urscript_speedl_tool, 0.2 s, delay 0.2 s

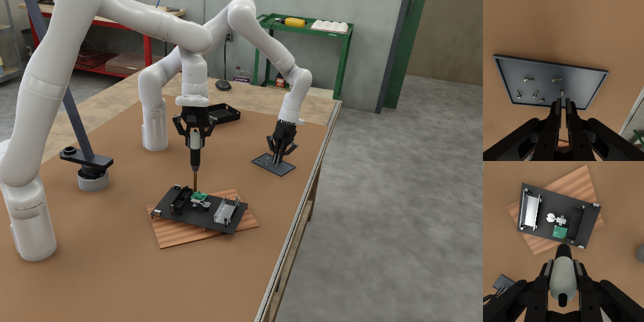R -107 595 1110, 1 100 -3, -100 1 2, 31. L 184 786 1361, -18 94 -29, 85 0 -53, 6. Camera 829, 3 51 86, 100 -6 0

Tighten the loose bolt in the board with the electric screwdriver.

speedl(in_tool([0.000, 0.000, -0.002, 0.00, 0.00, 0.00]), a=5) # right
rq_move(193) # right
speedl(in_tool([0.000, 0.000, 0.000, 0.00, 0.00, 0.00]), a=5) # left
rq_move(231) # left
